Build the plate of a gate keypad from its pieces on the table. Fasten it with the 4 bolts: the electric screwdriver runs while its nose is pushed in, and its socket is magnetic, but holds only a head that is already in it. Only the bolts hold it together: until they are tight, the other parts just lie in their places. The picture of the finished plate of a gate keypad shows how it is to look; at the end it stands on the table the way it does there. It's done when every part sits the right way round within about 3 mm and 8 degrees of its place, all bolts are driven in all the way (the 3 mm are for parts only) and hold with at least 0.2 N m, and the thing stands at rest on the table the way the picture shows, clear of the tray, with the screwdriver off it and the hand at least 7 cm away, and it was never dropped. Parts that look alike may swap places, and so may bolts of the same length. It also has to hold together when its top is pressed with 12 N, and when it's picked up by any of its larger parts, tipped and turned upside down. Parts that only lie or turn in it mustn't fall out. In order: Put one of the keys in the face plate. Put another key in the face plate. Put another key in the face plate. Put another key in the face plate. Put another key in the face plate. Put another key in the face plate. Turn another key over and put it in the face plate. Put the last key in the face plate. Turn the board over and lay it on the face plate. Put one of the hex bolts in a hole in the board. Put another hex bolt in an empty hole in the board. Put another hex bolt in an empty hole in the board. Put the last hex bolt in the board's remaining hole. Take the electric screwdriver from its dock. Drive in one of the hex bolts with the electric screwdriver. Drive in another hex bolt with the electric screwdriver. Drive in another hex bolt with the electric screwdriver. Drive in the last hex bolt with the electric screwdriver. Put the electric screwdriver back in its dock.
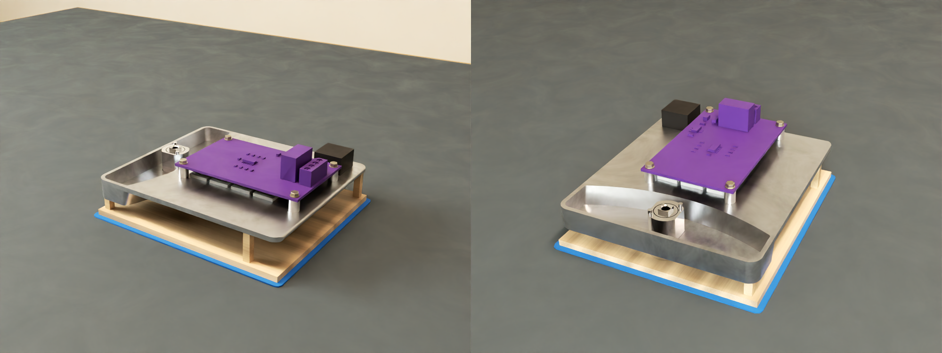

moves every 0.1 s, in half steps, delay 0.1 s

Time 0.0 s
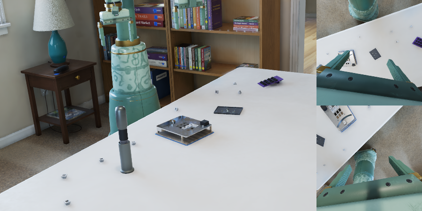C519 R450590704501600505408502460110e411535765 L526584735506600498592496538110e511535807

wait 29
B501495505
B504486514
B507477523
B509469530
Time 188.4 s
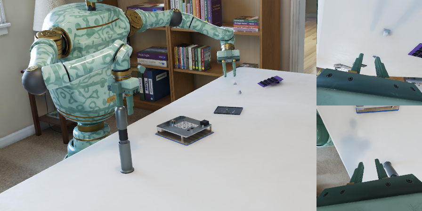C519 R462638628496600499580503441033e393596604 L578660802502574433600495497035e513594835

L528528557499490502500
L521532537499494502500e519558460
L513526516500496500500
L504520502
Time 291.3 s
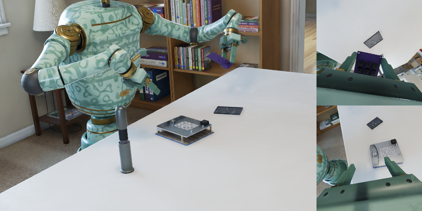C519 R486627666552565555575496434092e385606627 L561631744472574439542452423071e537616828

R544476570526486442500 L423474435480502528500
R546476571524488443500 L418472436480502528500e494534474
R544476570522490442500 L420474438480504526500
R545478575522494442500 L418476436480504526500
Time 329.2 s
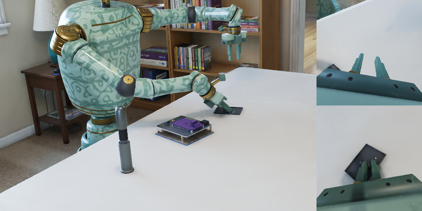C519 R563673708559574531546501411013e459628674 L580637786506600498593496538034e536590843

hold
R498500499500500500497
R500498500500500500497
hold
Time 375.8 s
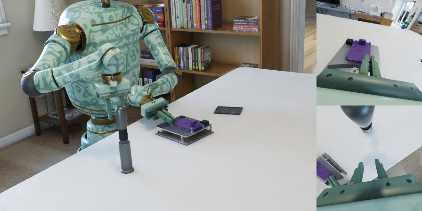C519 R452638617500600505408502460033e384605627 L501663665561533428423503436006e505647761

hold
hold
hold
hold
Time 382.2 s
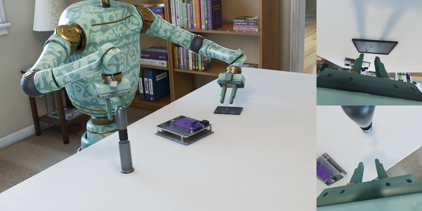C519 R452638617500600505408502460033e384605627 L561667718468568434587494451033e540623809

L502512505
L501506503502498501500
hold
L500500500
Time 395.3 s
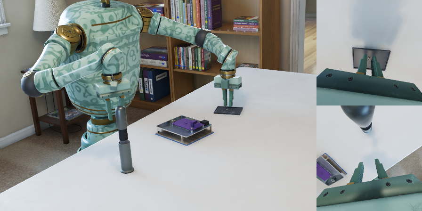C519 R452638617500600505408502460033e384605627 L561671718499599490588496452014e546612790

L499508502
L499508502
L500506500
L500506500
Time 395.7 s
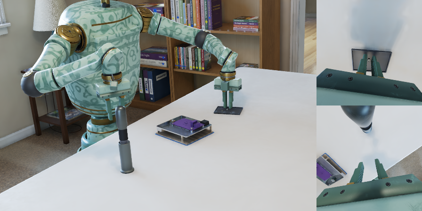C519 R452638617500600505408502460033e384605627 L561672719499599490587496452014e546613790

L500506500
L499506502
L497506501
L500498500
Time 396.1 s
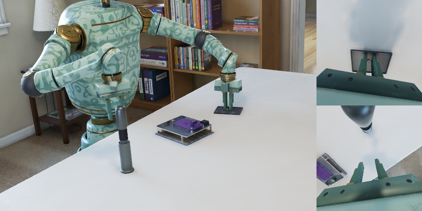C519 R452638617500600505408502460033e384605627 L561673719499599490588496452014e545613790

hold
hold
L497500501
hold
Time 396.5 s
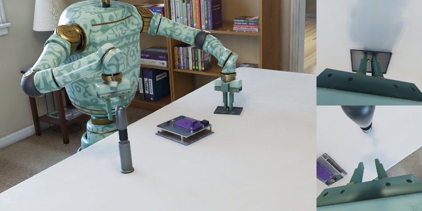C519 R452638617500600505408502460033e384605627 L561673719499599490587496452014e545613790

hold
hold
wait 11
L499498502500502500500
L499498502500502500496
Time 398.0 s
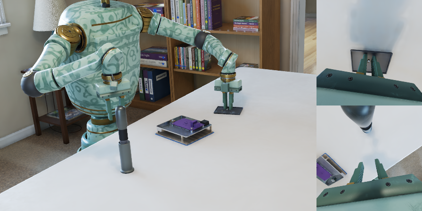C519 R452638617500600505408502460033e384605627 L561673719499599490587496451014e545613790

L500500500
L500500500500500500497
hold
hold
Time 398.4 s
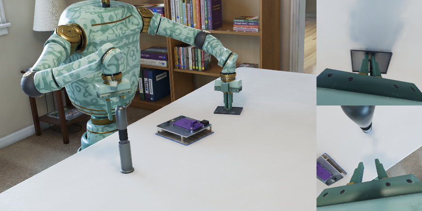C519 R452638617500600505408502460033e384605627 L561673719499599490587496451007e545613790

L500498500500500500497
hold
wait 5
L497500501
hold
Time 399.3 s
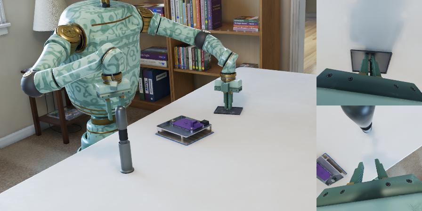C519 R452638617500600505408502460033e384605627 L561673719499599490587496451006e545613790

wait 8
L500498500
L496490494497496501500
L492476484497490503500
L485468468492472508500
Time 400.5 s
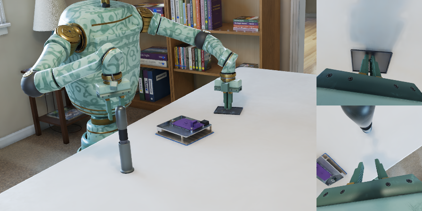C519 R452638617500600505408502460033e384605627 L561672718498599489588496453006e546612789

L479468452487450516500
L475470446483436525500
L472474447485430531500
L471478449488430534500
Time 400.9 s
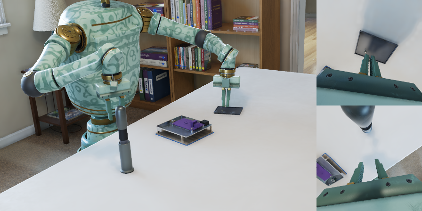C519 R452638617500600505408502460033e384605627 L556665707491597478599507489006e546611786

L470480446489430537500
L472482447490430539500
L473484450493432543500
L473486450496434546500
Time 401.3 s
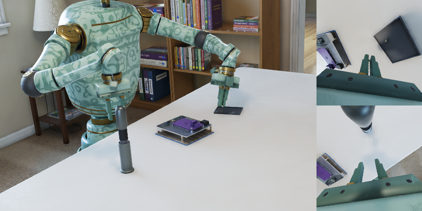C519 R452638617500600505408502460033e384605627 L551661696480591464585535539006e545613783

L476486453497438549500
L474486452498438551500
L472486452501440555500
L474484454505444556500
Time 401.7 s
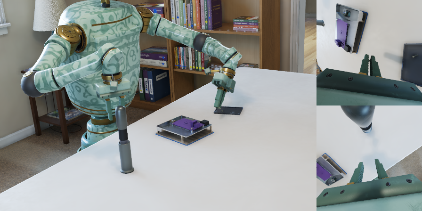C519 R452638617500600505408502460033e384605627 L547659685467581451541559570006e543616780

L472482452505448561500
L473484450507450561500
L472486447510452565500
L473484445511456567500
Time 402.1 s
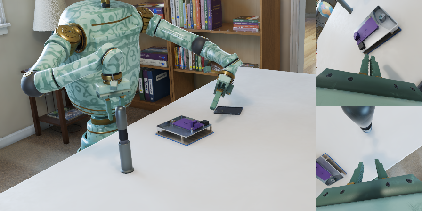C519 R452638617500600505408502460033e384605627 L543656675455566440483559579006e540619775

L473486445511462567500
L471490445513464568500
L469494444515468567500
L471500449513474562500
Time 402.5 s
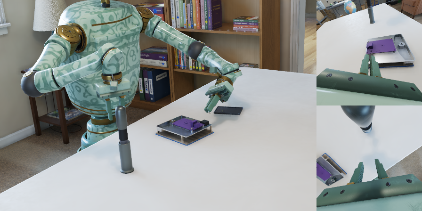C519 R452638617500600505408502460033e384605627 L537655663444547432437530572006e534622765

L475510457511480552500
L483516469507488535500e461518458
L492514484504494517500
L494512493
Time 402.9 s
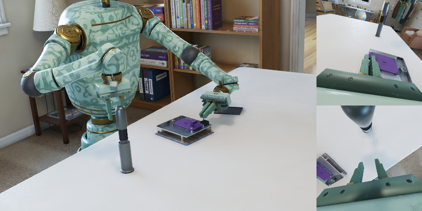C519 R452638617500600505408502460033e384605627 L533658655439533428424500564006e527625757

L497508497500498500500
Le489502491
L500500500500500500500
hold
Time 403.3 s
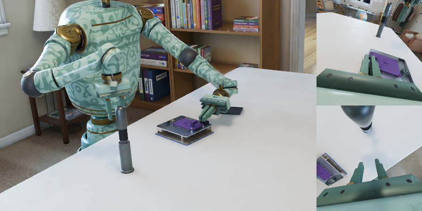C519 R452638617500600505408502460033e384605627 L532660655440532427423499564006e524625755

hold
hold
hold
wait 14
L500502500
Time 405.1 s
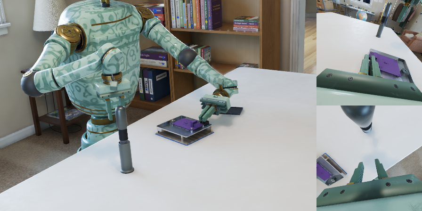C519 R452638617500600505408502460033e384605627 L532660655439532427423499564006e525625755

L500504500
L500506500
L500504500
L499504502
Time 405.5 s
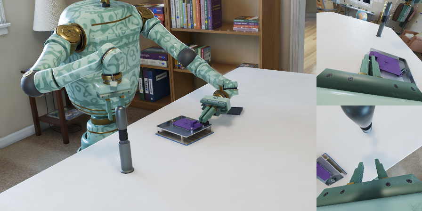C519 R452638617500600505408502460033e384605627 L533661654440532427423499564006e524625754

L497504501
L497504501
L500504500
L500506500
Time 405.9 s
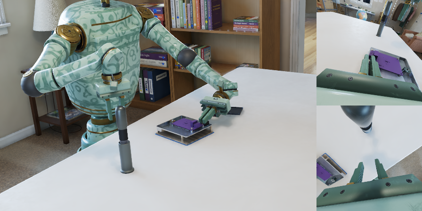C519 R452638617500600505408502460033e384605627 L532663654439532427423499564006e523625753

L500504500
L499498502
hold
hold
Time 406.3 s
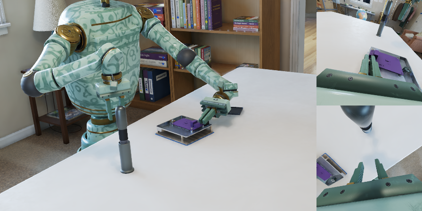C519 R452638617500600505408502460033e384605627 L532663654439532427423499564006e523625753

hold
hold
hold
hold
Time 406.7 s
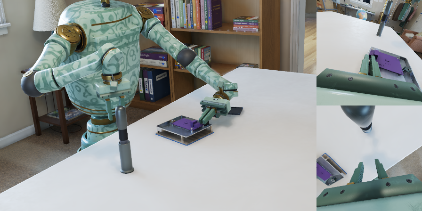C519 R452638617500600505408502460033e384605627 L532663655440532427423499564006e523625753

hold
hold
hold
hold
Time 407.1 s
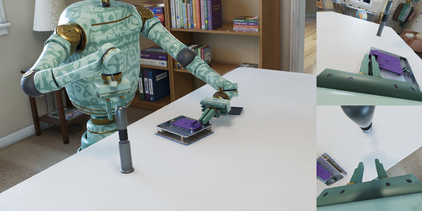C519 R452638617500600505408502460033e384605627 L532663655440532427423499564006e523625753

hold
hold
L500500500
hold
L500500500
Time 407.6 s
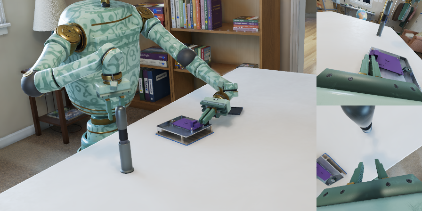C519 R452638617500600505408502460033e384605627 L532663654439532427423499564006e523625753

hold
L499502502
hold
hold
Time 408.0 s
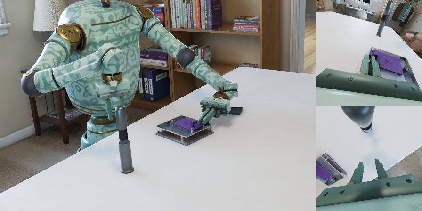C519 R452638617500600505408502460033e384605627 L532663654439532427423499564006e523625752

L500500500
hold
hold
hold
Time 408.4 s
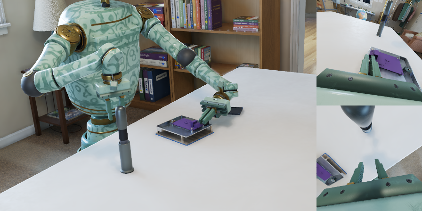C519 R452638617500600505408502460033e384605627 L532663654439532427423499564006e523625752

hold
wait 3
Le486512496
hold
hold
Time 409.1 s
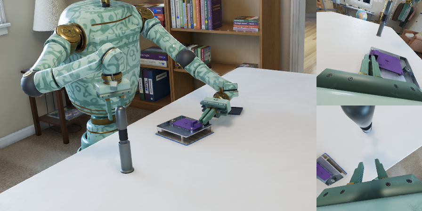C519 R452638617500600505408502460033e384605627 L533663654439532427423499564006e521626752

hold
hold
hold
hold
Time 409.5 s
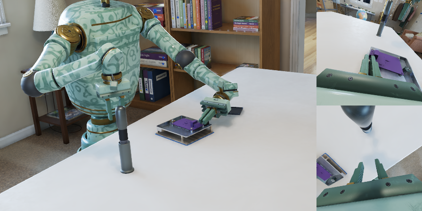C519 R452638617500600505408502460033e384605627 L533663654439532427423499564006e521626752

hold
hold
hold
hold
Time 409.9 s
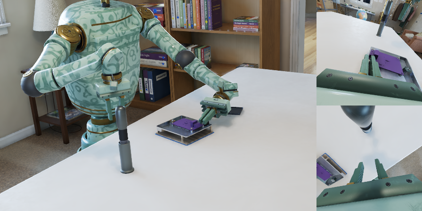C519 R452638617500600505408502460033e384605627 L533663654439532427423499564006e521626752

hold
hold
hold
hold
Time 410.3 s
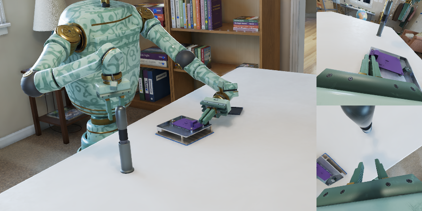C519 R452638617500600505408502460033e384605627 L533663654439532427423499564006e521626752

hold
hold
hold
hold
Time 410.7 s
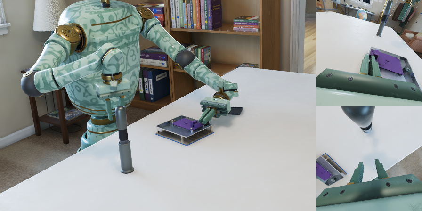C519 R452638617500600505408502460033e384605627 L533663654439532427423499564006e521626752

hold
hold
hold
hold
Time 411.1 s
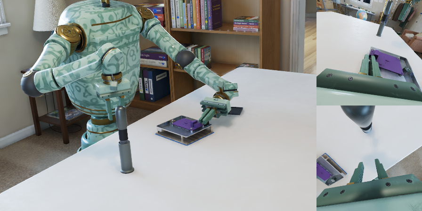C519 R452638617500600505408502460033e384605627 L533663654439532427423499564006e521626752

hold
hold
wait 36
L499500502500500500504
hold
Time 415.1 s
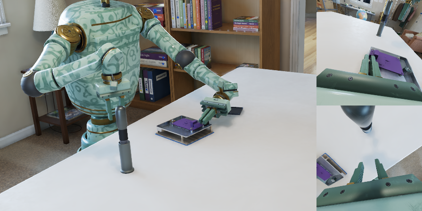C519 R452638617500600505408502460033e384605627 L533663654439532427423499564006e521626752

L500500500
L500496500
L500490500
L500484500
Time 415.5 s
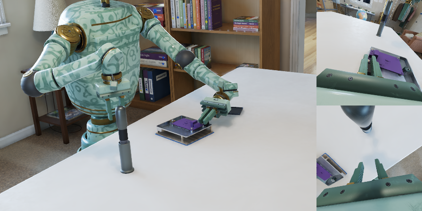C519 R452638617500600505408502460033e384605627 L533663654439532427423499564010e522627752

L497480501
L501476507500500496505
L509472519499502487506
L516474539496510468500
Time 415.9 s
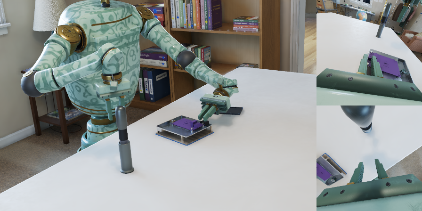C519 R452638617500600505408502460033e384605627 L533658655440534427423501564016e524629758

L519482558494520448503
L522492566493528434500
L524502566494532430504
L527508565494538430500
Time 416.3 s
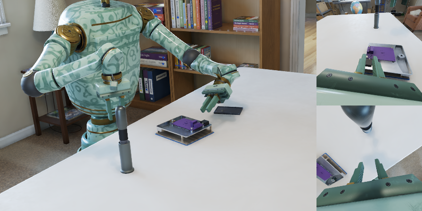C519 R452638617500600505408502460033e384605627 L537654667447553434440532573024e532628771

L526512563496544431503
L527512561500548433500
L527512559501550435504
L526512558504554439500
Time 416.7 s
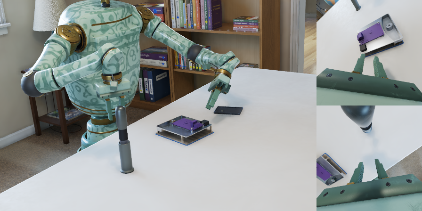C519 R452638617500600505408502460033e384605627 L542655679461575447489553584031e537625778

L523512559507558442500
L523512559510562446500
L524512558511564448500
L526512556513566453500
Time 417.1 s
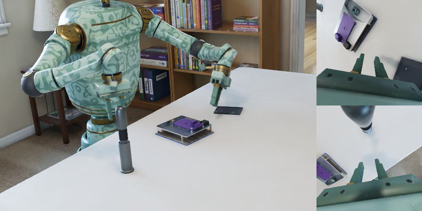C519 R452638617500600505408502460033e384605627 L546657691477590464546543578030e540621781

L527514559518568458505
L527516559521568461500
L525520560521568465497
L523526555522562472500
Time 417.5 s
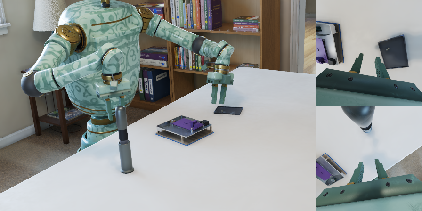C519 R452638617500600505408502460033e384605627 L550661703494598482587514546035e542618784

L518530546522552479500
L511528531514536486500
L505522519509520493500
L504516512506508496500
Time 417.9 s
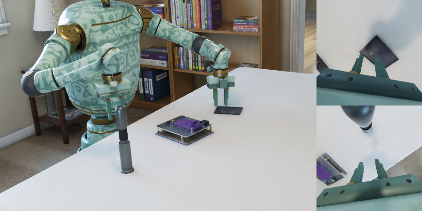C519 R452638617500600505408502460033e384605627 L553668712504600495599497514033e542619785

L502508505
L499504502500502500500
hold
hold
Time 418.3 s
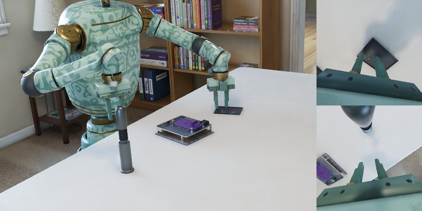C519 R452638617500600505408502460033e384605627 L553670713504600496599496512033e542620785

L500498500
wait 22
L500500500500500500481
L500502500
L500506500500502500500
L500508500
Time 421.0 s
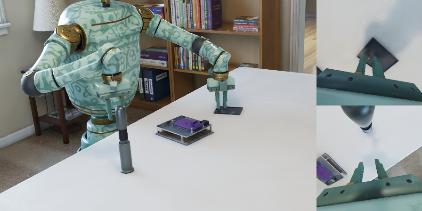C519 R452638617500600505408502460033e384605627 L554670713504600496599496512014e541620784

L500508500500504500500
L500508500
L499508502
L499508502498502499500
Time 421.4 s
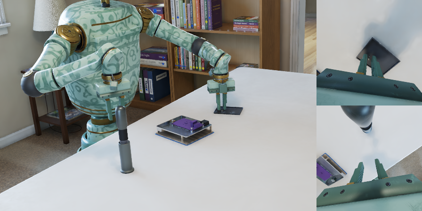C519 R452638617500600505408502460033e384605627 L554672713504600496599496510014e541621784

L500506500
L500506500
L497506501
L497506501
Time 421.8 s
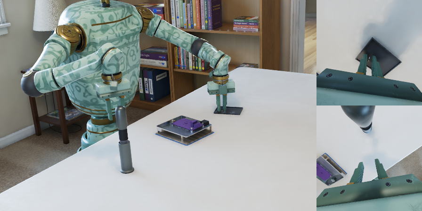C519 R452638617500600505408502460033e384605627 L554674713504600496600496509014e540622785

L500498500
hold
hold
L499500502
